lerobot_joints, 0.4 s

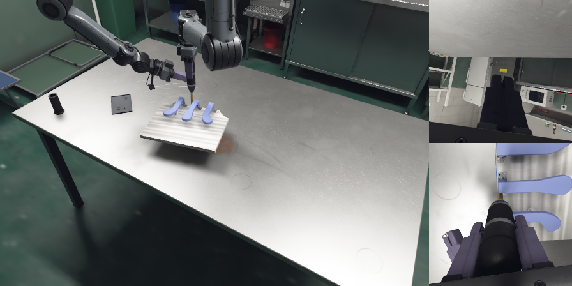R joints -16 13 -43 107 16 -87 -77, 238 -67 253, 0 1 -100, -97 -25 0, 36. L joints 2 23 -66 69 8 11 18, 324 4 164, 53 -70 -47, 80 60 0, 2. Torso joints 760. Base. Camera -762 -586 900, 68 28 -68, 39 -92 1
{"right_j1.pos": -15.7, "right_j2.pos": 13.2, "right_j3.pos": -43.0, "right_j4.pos": 107.1, "right_j5.pos": 16.3, "right_j6.pos": -86.6, "right_j7.pos": -76.7, "right_grip.pos": 38, "left_j1.pos": 1.9, "left_j2.pos": 23.4, "left_j3.pos": -66.0, "left_j4.pos": 68.8, "left_j5.pos": 7.7, "left_j6.pos": 11.1, "left_j7.pos": 18.5, "left_grip.pos": 2, "t1.pos": 759.6, "forward.pos": 0.0, "left.pos": 0.0, "turn_left.pos": 0.0}

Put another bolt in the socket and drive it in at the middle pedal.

{"right_j1.pos": -16.1, "right_j2.pos": 12.9, "right_j3.pos": -42.3, "right_j4.pos": 107.2, "right_j5.pos": 16.2, "right_j6.pos": -86.3, "right_j7.pos": -77.1, "right_grip.pos": 0, "left_j1.pos": 1.9, "left_j2.pos": 23.4, "left_j3.pos": -66.0, "left_j4.pos": 68.8, "left_j5.pos": 7.7, "left_j6.pos": 11.1, "left_j7.pos": 18.5, "left_grip.pos": 0, "t1.pos": 759.5, "forward.pos": 0.0, "left.pos": 0.1, "turn_left.pos": 0.0}
